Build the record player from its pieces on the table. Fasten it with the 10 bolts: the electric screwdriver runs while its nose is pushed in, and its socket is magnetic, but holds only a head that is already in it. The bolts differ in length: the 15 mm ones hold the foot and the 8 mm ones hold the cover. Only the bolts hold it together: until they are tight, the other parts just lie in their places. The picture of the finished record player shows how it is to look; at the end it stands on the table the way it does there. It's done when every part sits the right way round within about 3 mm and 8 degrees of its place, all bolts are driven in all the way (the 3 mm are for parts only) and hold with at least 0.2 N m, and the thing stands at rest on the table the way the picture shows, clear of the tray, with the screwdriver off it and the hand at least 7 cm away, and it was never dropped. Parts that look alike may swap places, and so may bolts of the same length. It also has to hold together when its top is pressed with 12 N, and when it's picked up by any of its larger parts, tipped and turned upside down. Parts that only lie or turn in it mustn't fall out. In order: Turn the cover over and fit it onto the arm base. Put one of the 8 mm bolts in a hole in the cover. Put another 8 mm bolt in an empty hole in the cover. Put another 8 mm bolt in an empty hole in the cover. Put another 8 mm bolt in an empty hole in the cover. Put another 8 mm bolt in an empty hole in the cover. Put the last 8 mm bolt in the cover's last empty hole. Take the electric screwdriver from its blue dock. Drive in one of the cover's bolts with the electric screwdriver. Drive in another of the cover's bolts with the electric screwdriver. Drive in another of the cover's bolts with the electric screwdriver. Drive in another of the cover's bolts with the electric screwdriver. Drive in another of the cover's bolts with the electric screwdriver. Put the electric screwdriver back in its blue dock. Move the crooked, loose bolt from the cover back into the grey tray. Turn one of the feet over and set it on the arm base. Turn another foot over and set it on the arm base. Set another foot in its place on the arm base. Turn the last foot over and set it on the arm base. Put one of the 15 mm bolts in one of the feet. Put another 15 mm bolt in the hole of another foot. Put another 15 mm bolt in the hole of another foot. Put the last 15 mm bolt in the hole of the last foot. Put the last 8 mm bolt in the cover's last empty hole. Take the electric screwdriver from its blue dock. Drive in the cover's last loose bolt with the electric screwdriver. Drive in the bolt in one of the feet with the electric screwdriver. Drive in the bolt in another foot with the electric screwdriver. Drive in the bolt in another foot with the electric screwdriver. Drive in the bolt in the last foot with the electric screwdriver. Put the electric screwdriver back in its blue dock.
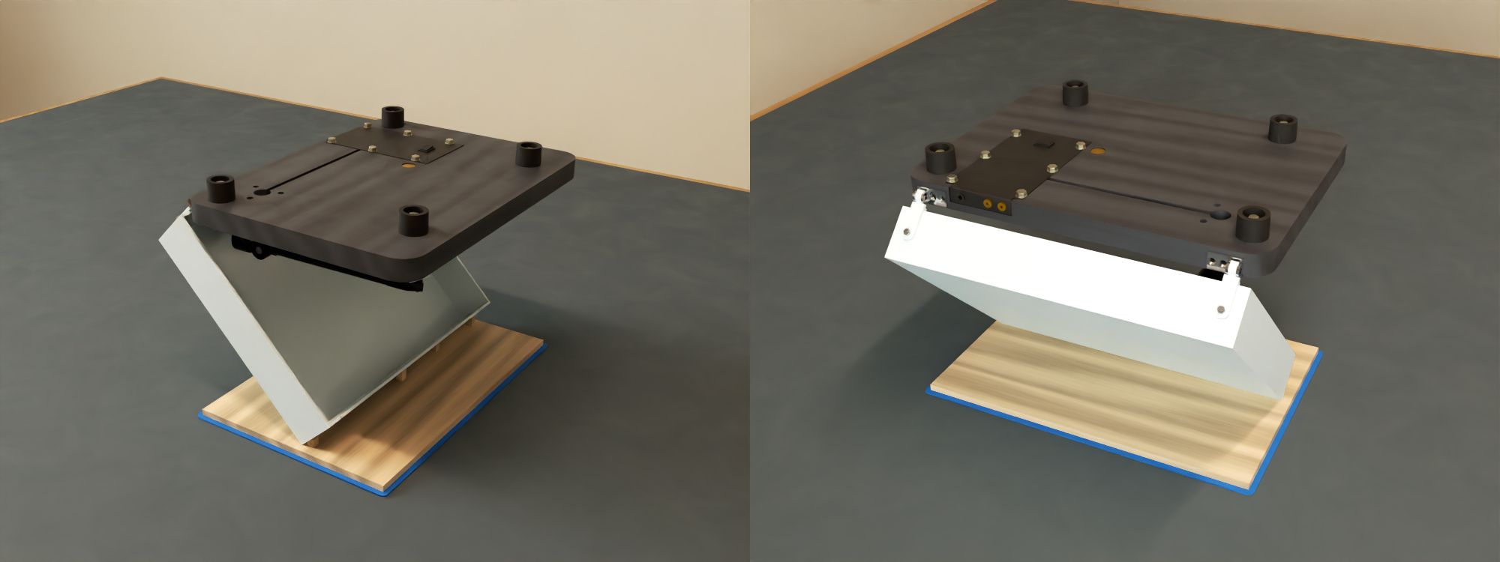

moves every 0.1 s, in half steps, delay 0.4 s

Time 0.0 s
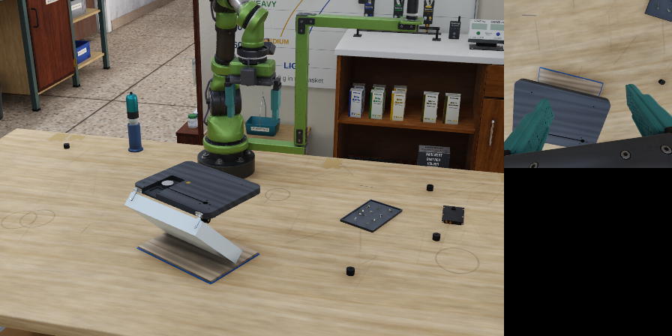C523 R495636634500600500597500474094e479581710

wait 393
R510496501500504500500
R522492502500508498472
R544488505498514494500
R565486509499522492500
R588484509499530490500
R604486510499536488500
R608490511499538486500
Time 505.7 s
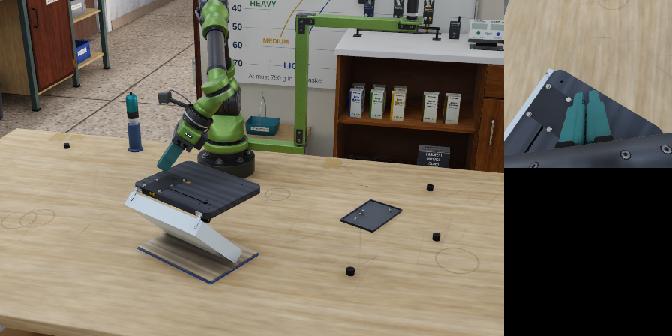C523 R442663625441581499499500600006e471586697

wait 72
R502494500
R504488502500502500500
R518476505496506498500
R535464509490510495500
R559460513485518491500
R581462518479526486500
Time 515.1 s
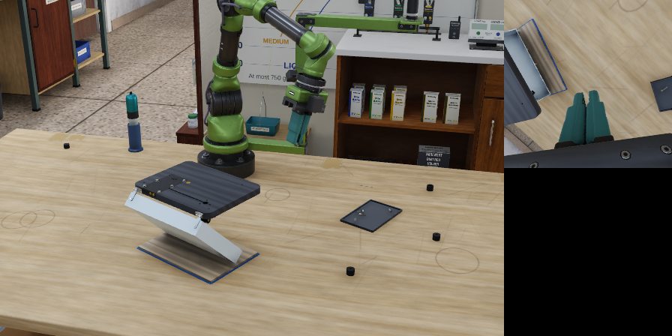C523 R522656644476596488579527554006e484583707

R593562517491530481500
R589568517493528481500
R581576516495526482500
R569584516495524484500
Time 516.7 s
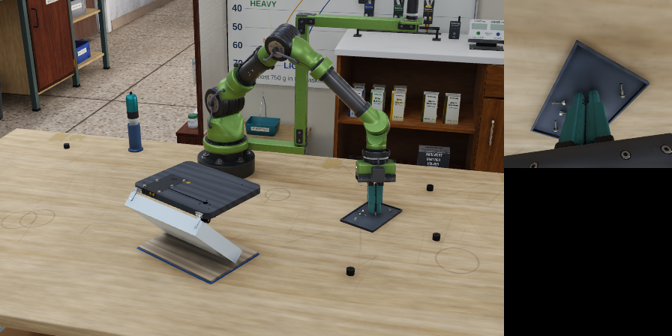C523 R573709656500598481600500501006e514605686

hold
hold
hold
hold
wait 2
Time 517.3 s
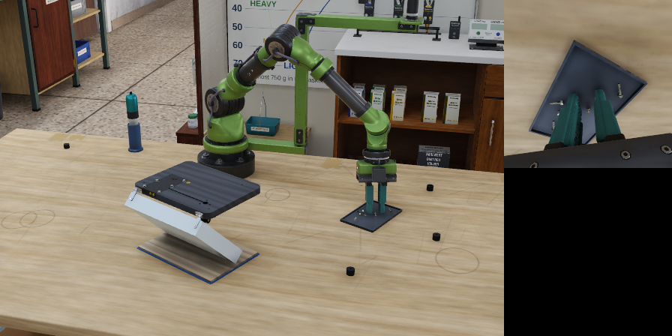C523 R573709656501598481600500501019e514605686

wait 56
R498504498
R498500498
R500486496
R503466492500496500519
R513448485500488498500
R524438476498480498500
R537442463498470498500
R550452448498460498500
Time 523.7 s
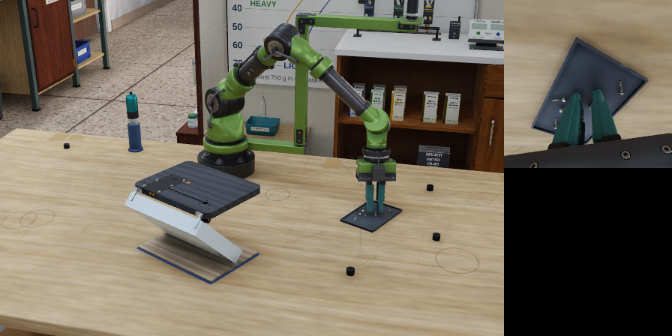C523 R573707655500598481600500501015e514605686

R559464435496452498500
R566476427494448498500
R570490423492446495500
R572500425492446495500
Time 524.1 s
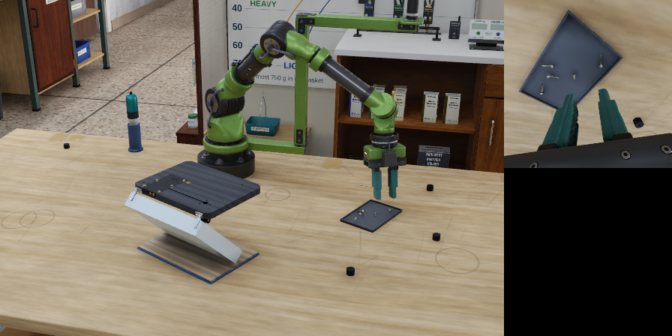C523 R579695648505598481598498519034e511603686

R566510433492452495500
R554520446492460495500
R539524459492470497500
R528520474494480498500
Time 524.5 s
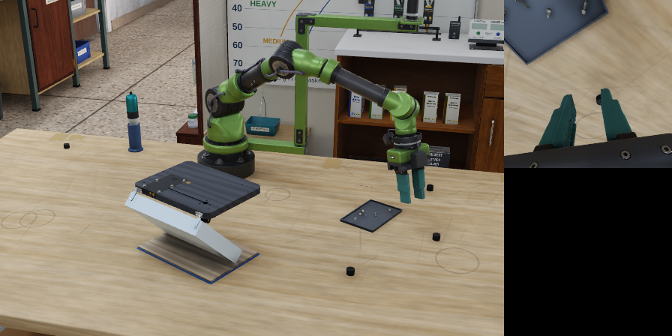C523 R593691633515597481584498555034e516614679

R517512487496490498500
R506506494
hold
R500500500
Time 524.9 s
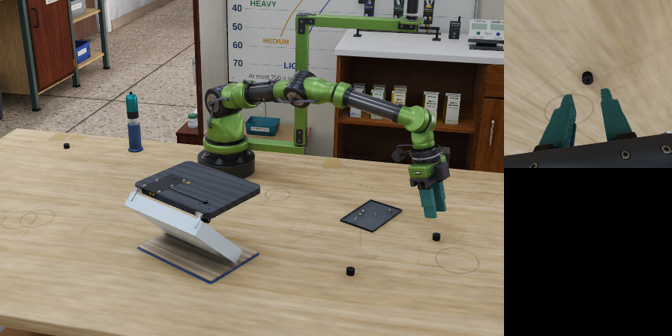C523 R604695622521596482566500575034e526632675

hold
hold
hold
hold
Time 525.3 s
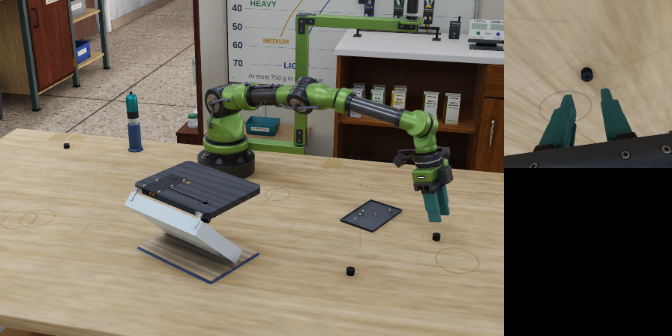C523 R605696621523596481564500577034e528637676

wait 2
R500508502
R498520504
R496534506
R493544507
R494546506
R496540504
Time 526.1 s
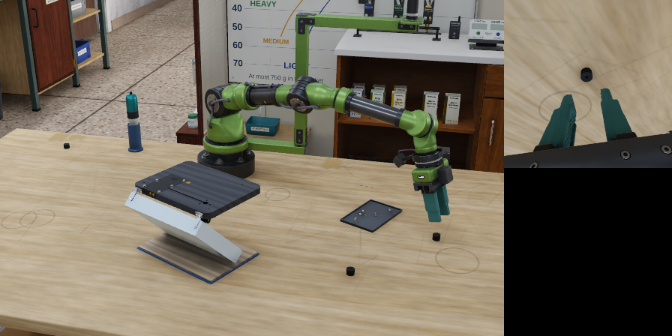C523 R605696621523596481564500577034e527636675

R498528502
R500518502
hold
R500504500
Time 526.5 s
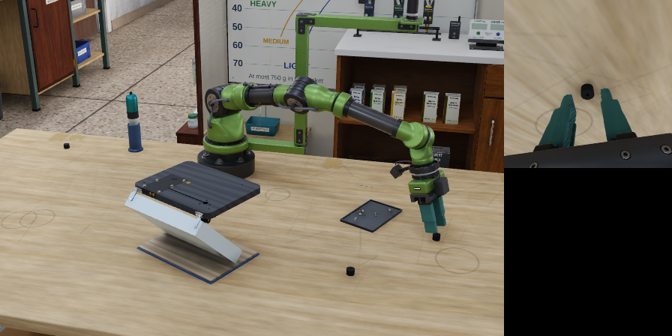C523 R604705622523596481564500577034e526636674

R500500500500500500466
hold
hold
hold
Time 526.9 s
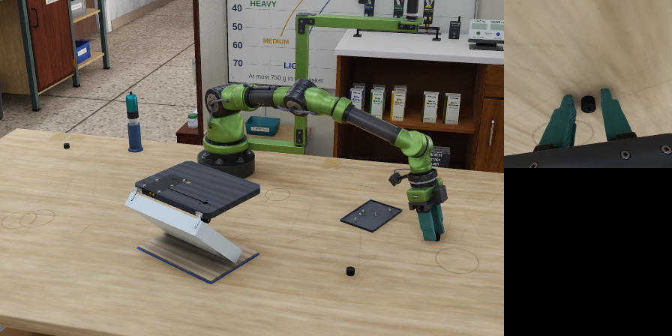C523 R604709623523596481564500577034e526637673

hold
hold
hold
hold
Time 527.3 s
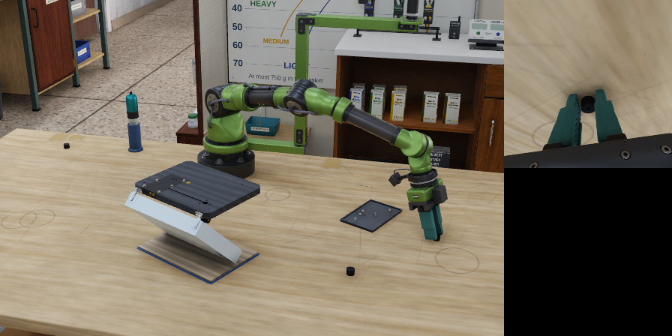C523 R604709623523596481564500577018e526637673

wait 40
R500492500
R498480498
R494458498500498502500
R490436499500498504500
R480418498499498508500
R470410498497496512500
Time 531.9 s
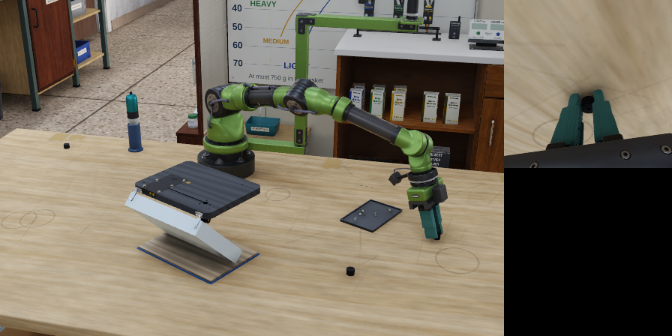C523 R604708623523596481564500577017e526637673

R454408496496492520500
R440412497496488526500
R426418496496486530500
R416426495495486534500e483462511
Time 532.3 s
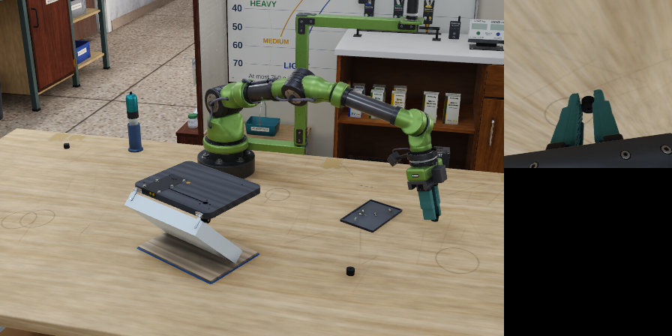C523 R600693622519596481563503578017e524631675

R406438497497486538500
R398448498499484540500
R394456496501484542500
R391464489502484544500
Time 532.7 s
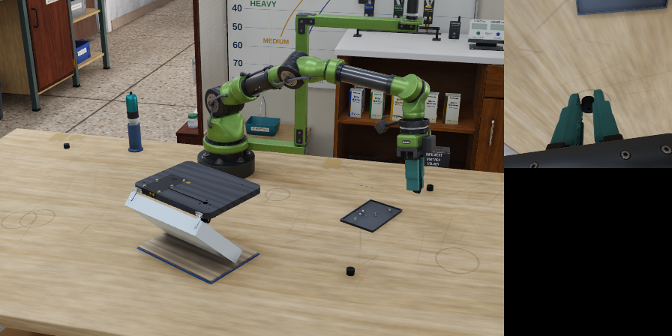C523 R587675621503598478553517583017e522621678

R387470489504484544500
R385472489504484544500
R380478490506484545500
R378482492508486545500
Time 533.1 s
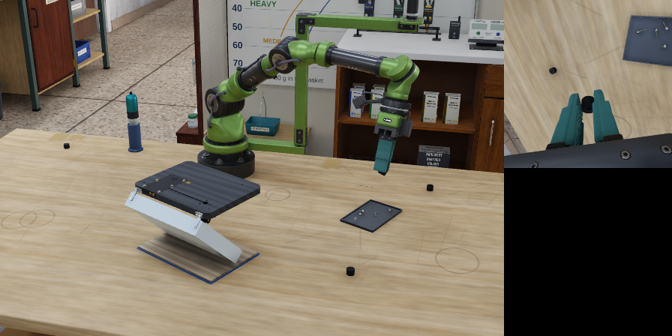C523 R565664620478595477536530588017e517612681

R380486494511486543500
R382490495513486543500
R382494495514488545500
R384496493514490545500e478488500
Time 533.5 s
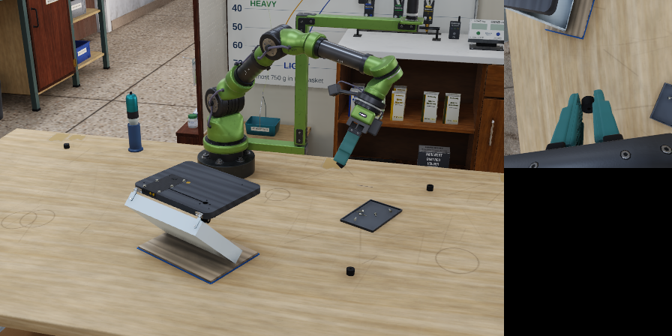C523 R540658618452584476515535592017e511605684

R384500493514492545500
R384504493516492545500
R388508495519494544500
R394514496519496540500
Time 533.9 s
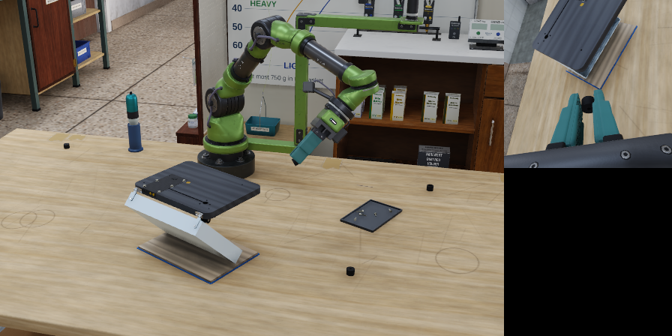C523 R515656617430567477496528596017e506599687

R410524497517496533500
R430530498514498527500
R454532498509500519500
R472528500503500510500
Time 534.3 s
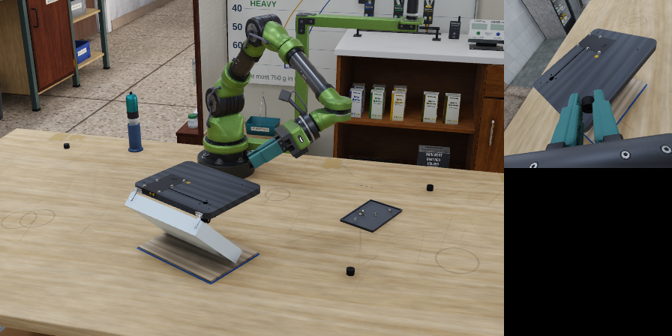C523 R490657616413544480484512598017e502598686

R486520499
R496512500
hold
R500502500500500500514
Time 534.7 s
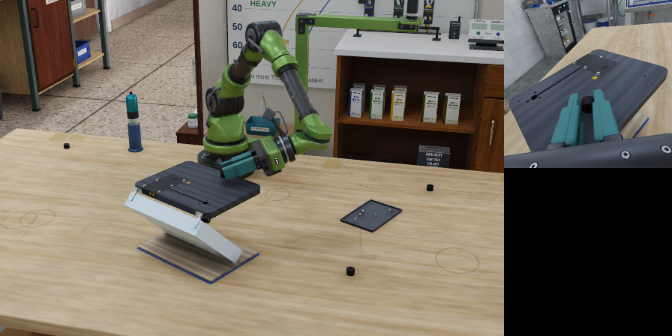C523 R477663616406530483482500598017e502600683

R500502500500500500510
hold
hold
hold
hold
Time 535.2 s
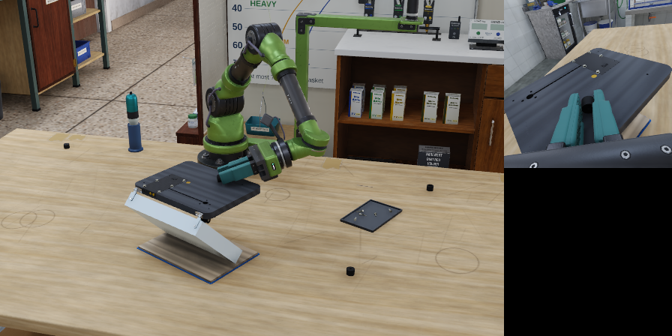C523 R476665616406529482482500598017e502602681

hold
hold
hold
hold
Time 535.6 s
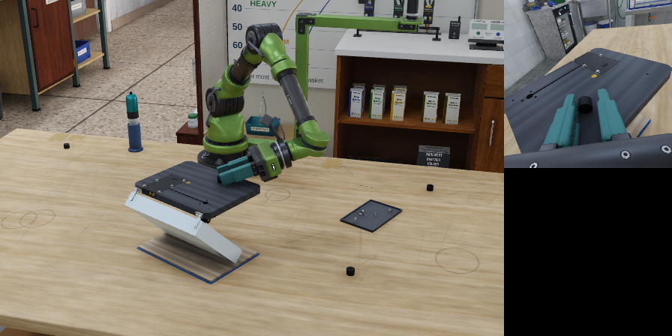C523 R476665615406529482482500598027e502602681

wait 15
R500500500500500496500
R500500500503500490500
R498498500503500482500
R496498500504500470500
R496498500507500458500
R496498500510500449500
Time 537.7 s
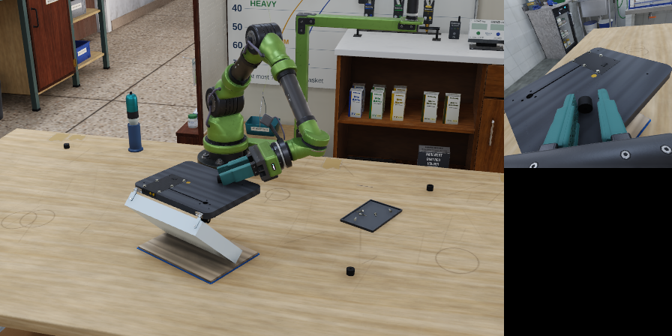C523 R476665616406530482482500598027e502601681

R496500498511500443500
R496502498511500439500
R496502500511500439500
R498504500511500439500
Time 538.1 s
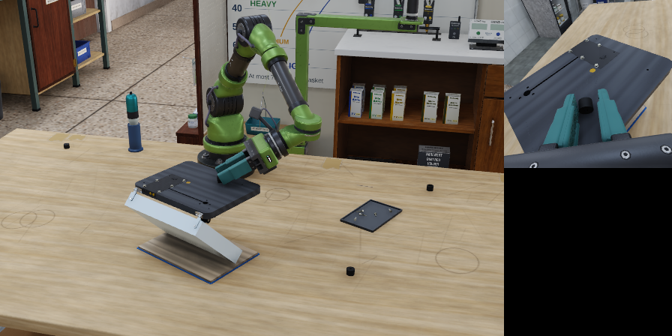C523 R475665616415549484482500598027e494596684

R498506498511498439500
R498508500511500441500
R500508500510500447500
R502508500509500457500
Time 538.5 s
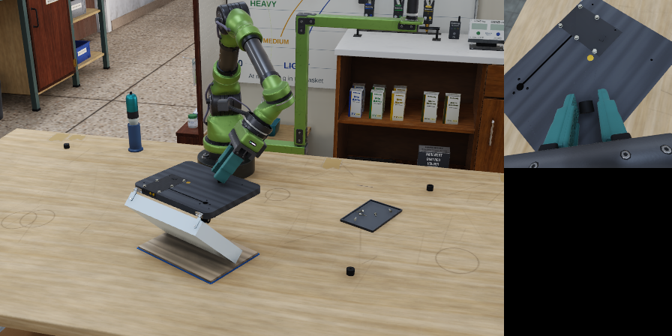C523 R474665615444582490482500598027e482590690

R502506498507500468500
R500506500503500482500
R500504502501500492500
hold
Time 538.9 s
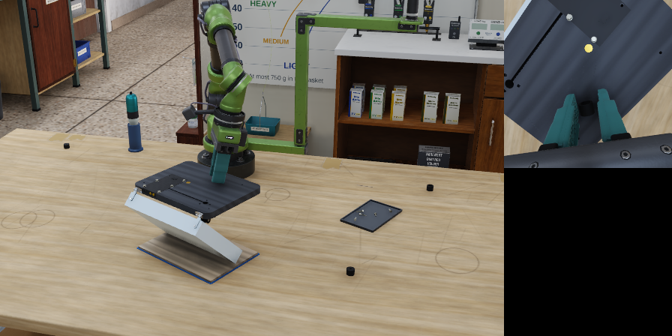C523 R474667615484599497482500598027e471589691

R500500500500500500473
hold
hold
hold
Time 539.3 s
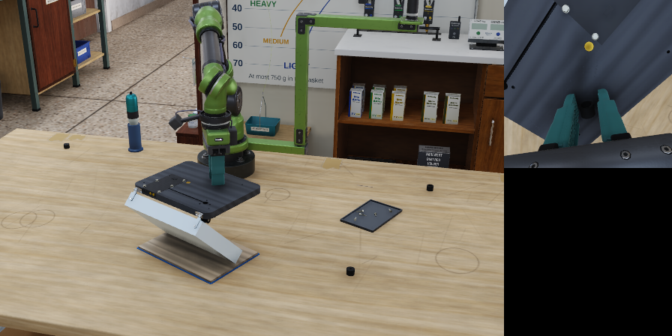C523 R474668615500600500482500598027e467590690

hold
hold
hold
hold
hold
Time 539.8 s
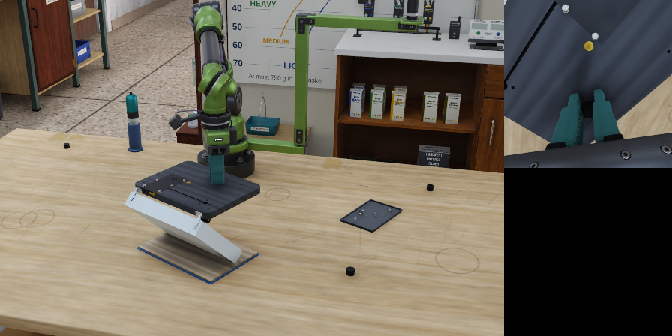C523 R474668615500600500481500598018e467590690

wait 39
R500498502
R500494502500500502500
R498486504498500506500
R494480506495498514500
R489476509492496525500
R485474517489496537500
R480476521484496545500
R480482524482496551500
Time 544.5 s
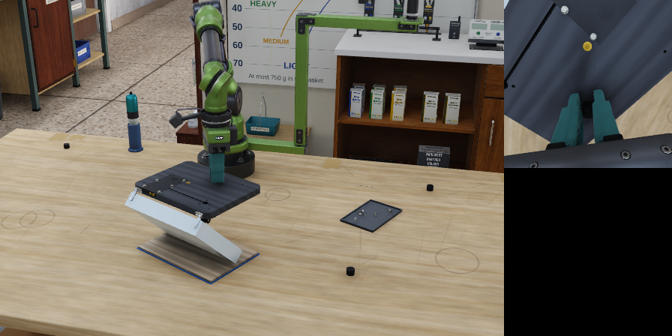C523 R474666616498600499482501598017e468589691

R482488527484494555500
R480490528483494557500
R480490528483496557500
R482492527483496557500
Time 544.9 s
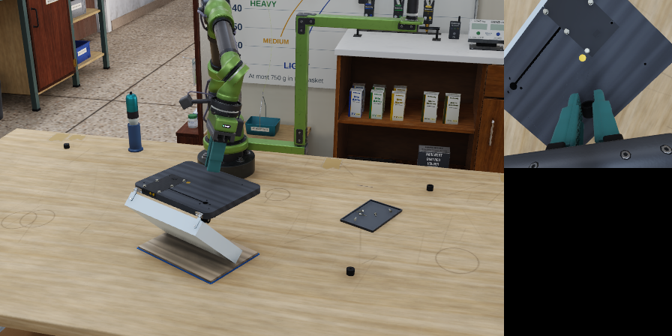C523 R471661619473596490478504597017e473585698

R484494527485496557500
R484498527485498557500
R484500529483498557500
R488504529485498557500
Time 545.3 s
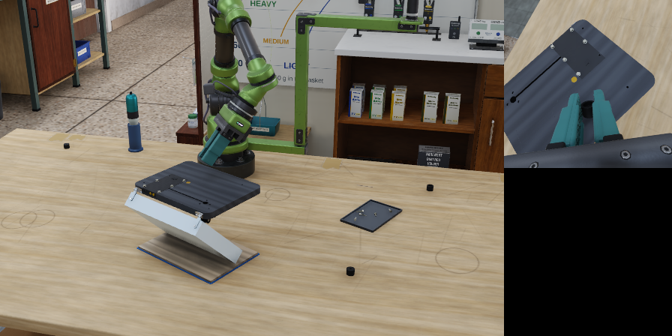C523 R466659625438575477472506596017e479583705

R490508529488498553500
R492512525488498545500e536532451
R494512520491500533500
R497512514494500522500
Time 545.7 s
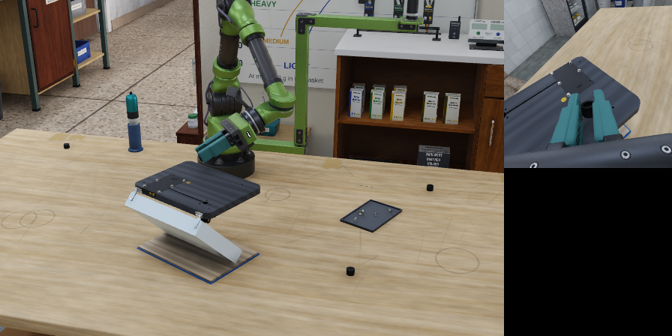C523 R463658631414540469468504594017e484585701

R497510508497500514500
R498506504
hold
hold
